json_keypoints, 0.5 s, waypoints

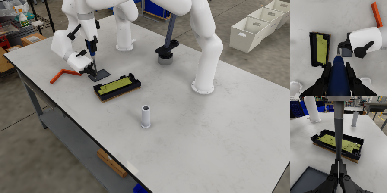R 459 -149 69, -24 90 -36, 97 25 0, 2. L 453 -125 244, -1 0 -100, -8 -100 0, 34. Camera 1011 800 818, -54 -52 -66, -70 72 0
{"right": {"points": [487.2, -257.1, 112.4, 448.2, -151.7, 68.7, 469.3, -146.2, 68.8]}, "left": {"points": [453.7, -125.5, 364.5, 450.4, -151.9, 244.4, 454.9, -98.4, 244.6]}}

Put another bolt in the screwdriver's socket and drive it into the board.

{"right": {"points": [487.1, -257.2, 112.1, 444.7, -152.6, 68.7, 472.8, -145.3, 68.8]}, "left": {"points": [454.2, -124.5, 364.8, 452.0, -134.6, 244.8, 453.5, -114.7, 244.8]}}
